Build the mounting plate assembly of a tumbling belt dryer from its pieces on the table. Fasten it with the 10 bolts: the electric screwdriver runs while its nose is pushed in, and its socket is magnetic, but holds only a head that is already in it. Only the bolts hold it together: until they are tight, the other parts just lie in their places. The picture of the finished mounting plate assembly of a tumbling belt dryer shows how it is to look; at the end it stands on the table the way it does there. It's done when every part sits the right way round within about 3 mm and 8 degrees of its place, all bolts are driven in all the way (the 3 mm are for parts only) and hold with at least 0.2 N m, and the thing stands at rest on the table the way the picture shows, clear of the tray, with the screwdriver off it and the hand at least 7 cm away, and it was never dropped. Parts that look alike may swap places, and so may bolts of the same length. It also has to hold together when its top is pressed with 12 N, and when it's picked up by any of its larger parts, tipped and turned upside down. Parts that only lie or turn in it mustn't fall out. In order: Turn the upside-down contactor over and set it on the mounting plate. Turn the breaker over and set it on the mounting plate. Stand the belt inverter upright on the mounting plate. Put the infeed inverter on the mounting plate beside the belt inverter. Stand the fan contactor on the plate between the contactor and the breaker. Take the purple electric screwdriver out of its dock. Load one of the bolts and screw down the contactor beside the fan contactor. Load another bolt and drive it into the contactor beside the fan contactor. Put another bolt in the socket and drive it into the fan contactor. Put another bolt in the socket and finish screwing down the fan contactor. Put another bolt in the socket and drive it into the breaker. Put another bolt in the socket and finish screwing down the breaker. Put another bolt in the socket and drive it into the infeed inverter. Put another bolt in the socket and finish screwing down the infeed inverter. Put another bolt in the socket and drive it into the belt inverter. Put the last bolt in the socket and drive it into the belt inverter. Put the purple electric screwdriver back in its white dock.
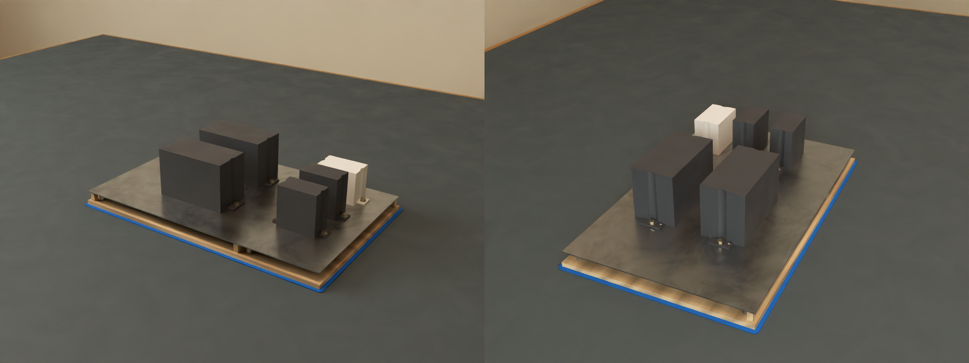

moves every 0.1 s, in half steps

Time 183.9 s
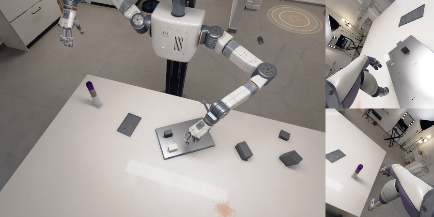C556 R387652467501600500471500404096t515488623i521606624m504606625r487607622l472604602e413624567 L550724354500599485591506540066t515494624i524413626m506413626r490460566l479461559e635667419

L586482503550490525500
L588482505552490525500
L590484505552490525500
L588486507550490525500e514500514
L586488507550490525500
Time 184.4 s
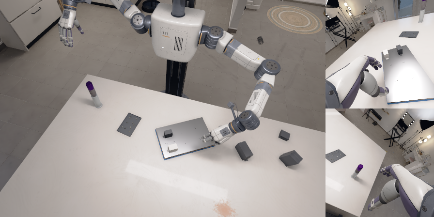C556 R387652467500600500471500404096t515488623i521606624m504606625r487607622l472604602e413624567 L572720357478594527586505551066t515494624i524413626m506413626r490460566l479461559e642667426

L586488507550488525500
L578490507546490523500
L568492507540492519500
L550494505530494514500
L532498502520496508500
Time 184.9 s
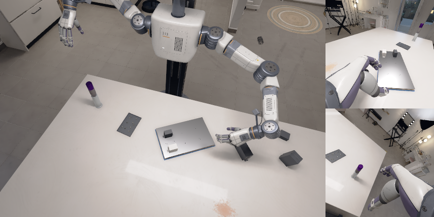C556 R388652467500600500471500404096t515488623i521606624m504606625r487607622l472604602e413625567 L588716360461575553581501559066t515494624i524413626m506413626r490460566l479461559e641669426

L516498500510498504500
L506500500
hold
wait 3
B500501500
B500506500
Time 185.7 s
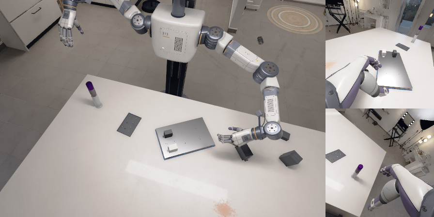C556 R388652467501600500471500404096t515488623i521606624m504606625r487607622l472604602e413625567 L589716360460573555581500559066t515494624i524413626m506413626r490460566l479461559e641670425

B500515500
B500525500
B500534500
B500543500
B500552500
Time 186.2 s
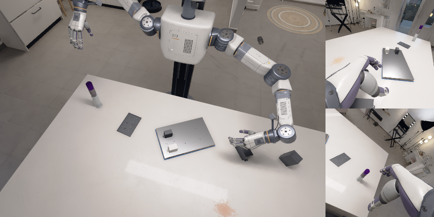C556 R404652462501600500471500404096t515488623i521606624m504606625r487607622l472604602e427625563 L606716355460573555581500559066t515494624i524413626m506413626r490460566l479461559e655670421

B500557500
B500562500
B500566500
B500569500
B500569500
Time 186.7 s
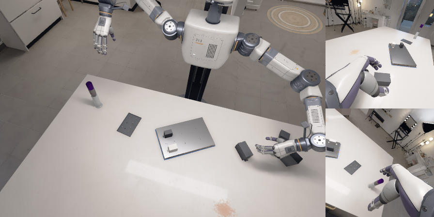C556 R438652452501600500471500404096t515488623i521606624m504606625r487607622l472604602e460625553 L640716345460573555581500559066t515494624i524413626m506413626r490460566l479461559e687670411

B500568500
B500565500
B500562500
B500556500
B499549500
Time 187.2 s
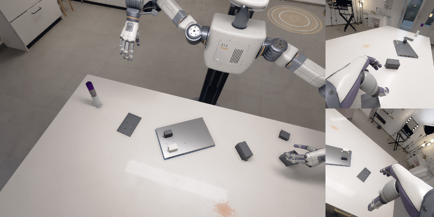C556 R471652442500600500471500404096t515488623i521606624m504606625r487607622l472604602e493625543 L672717335460573555581500559066t515494624i524413626m506413626r490460566l479461559e721670401

B499541500
B500534500
B501524500
B500514500
hold
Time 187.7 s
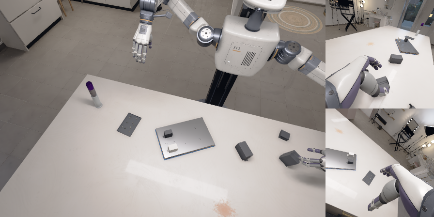C556 R484652438500600500471500404096t515488623i521606624m504606625r487607622l472604602e509625539 L686717331459573555581500559066t515494624i524413626m506413626r490460566l479461559e736670397

hold
hold
hold
hold
hold
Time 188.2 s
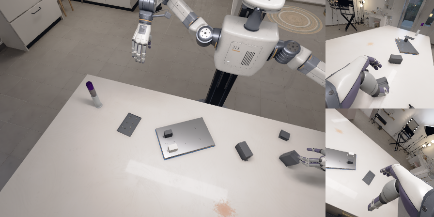C556 R483652438500600500471500404096t515488623i521606624m504606625r487607622l472604602e508625539 L685716331460573555581500559066t515494624i524413626m506413626r490460566l479461559e736670397

hold
hold
hold
hold
hold
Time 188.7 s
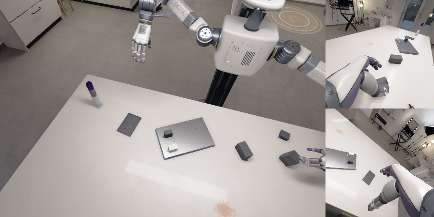C556 R483652438500600500471500404096t515488623i521606624m504606625r487607622l472604602e509625539 L685716331460573555581500559066t515494624i524413626m506413626r490460566l479461559e736670397

hold
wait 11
L500502500
L500512500
L500524500
L500542500
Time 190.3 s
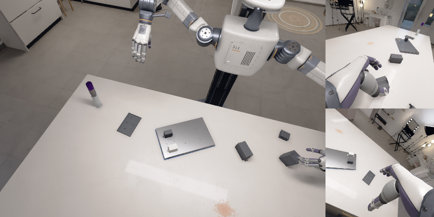C556 R483652439501600500471500404096t515488623i521606624m504606625r487607622l472604602e509625539 L685719332460573555581500559066t515494624i524413626m506413626r490460566l479461559e736671396

L500554500
L502558502
L502552500
L502538500
L502522500
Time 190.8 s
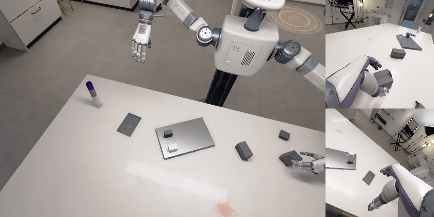C556 R483652438500600500471500404096t515488623i521606624m504606625r487607622l472604602e509625539 L685731332460573555581500559066t515494624i524413626m506413626r490460566l479461559e733676395

L500510500
hold
hold
hold
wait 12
L500506500
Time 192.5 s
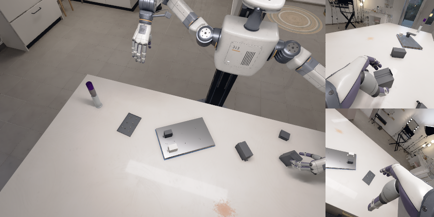C556 R483652438500600500471500404096t515488623i521606624m504606625r487607622l472604602e509625539 L685733332460573555581500559066t515494624i524413626m506413626r490460566l479461559e733676395

L500512500502502500500
L500522498
L500528498
L500532498
L500530500
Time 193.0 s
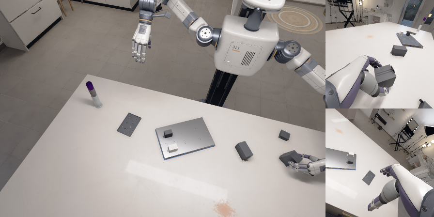C556 R483652438500600500471500404096t515488623i521606624m504606625r487607622l472604602e509625539 L685738331460572556581500558066t515494624i524413626m506413626r490460566l479461559e730679393

L500524500
L500518500
hold
hold
hold
